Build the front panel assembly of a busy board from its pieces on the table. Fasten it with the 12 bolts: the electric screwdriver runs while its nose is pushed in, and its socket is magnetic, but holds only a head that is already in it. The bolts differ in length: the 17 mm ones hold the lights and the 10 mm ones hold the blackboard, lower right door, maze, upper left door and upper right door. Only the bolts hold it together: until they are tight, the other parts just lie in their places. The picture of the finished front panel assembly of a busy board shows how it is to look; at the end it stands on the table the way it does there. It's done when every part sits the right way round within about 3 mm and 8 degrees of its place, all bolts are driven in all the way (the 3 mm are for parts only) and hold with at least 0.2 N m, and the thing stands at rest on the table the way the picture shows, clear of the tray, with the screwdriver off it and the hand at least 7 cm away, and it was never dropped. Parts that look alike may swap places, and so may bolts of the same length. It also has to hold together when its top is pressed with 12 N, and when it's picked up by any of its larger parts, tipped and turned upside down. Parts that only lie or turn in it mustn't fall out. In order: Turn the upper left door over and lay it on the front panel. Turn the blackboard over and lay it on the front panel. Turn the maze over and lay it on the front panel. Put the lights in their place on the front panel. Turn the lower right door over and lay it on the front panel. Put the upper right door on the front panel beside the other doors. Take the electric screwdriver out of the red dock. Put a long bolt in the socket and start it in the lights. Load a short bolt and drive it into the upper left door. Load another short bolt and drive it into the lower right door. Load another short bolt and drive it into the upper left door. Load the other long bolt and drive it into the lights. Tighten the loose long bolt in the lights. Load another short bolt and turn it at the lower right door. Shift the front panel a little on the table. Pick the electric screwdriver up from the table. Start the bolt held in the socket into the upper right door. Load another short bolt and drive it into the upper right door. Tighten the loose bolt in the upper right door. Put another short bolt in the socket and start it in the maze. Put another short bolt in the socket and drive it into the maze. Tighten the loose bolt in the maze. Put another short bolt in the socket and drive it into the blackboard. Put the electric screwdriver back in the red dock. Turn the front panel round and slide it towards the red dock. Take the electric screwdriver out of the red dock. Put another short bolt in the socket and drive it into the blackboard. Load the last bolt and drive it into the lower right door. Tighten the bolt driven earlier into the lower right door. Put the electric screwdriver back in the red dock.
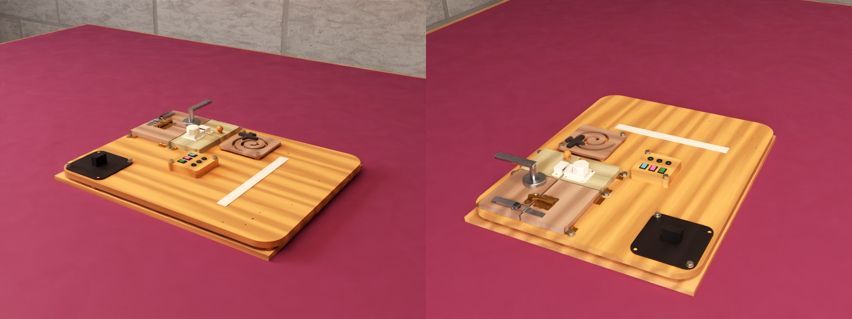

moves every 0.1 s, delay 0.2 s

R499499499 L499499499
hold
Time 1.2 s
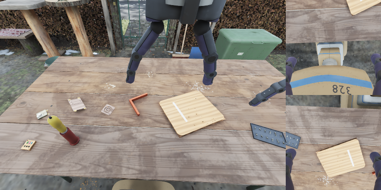C547 R585557295500600500400500505126t500426646i500574647e605478241 L511536294500600500600500495126t500575646i500426647e459477256 E502547

hold
L498499498
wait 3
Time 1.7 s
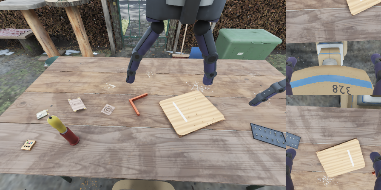C547 R585557295500600500400500505126t500426646i500574647e605478241 L511537294500600499600500495126t500575646i500426647e459477256 E502547

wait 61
E492500
E469502
E436504
E404506
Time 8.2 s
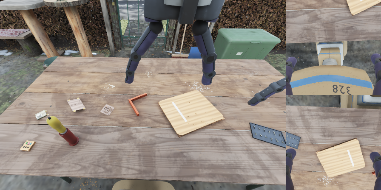C547 R584557297500600500400500503126t500426646i500574647e605478243 L510537294500600499600500497126t500575646i500426647e458477255 E501547

E381507
R499498498 E372508
R499498498 E381508
E406506
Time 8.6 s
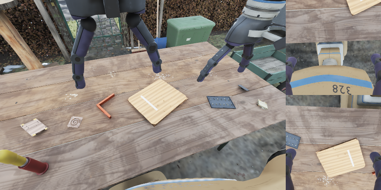C549 R558557321500600500404500471126t500426646i500574647e595478277 L488536295501600500596500530126t500575646i500426647e452476241 E482548

E443504
hold
hold
hold
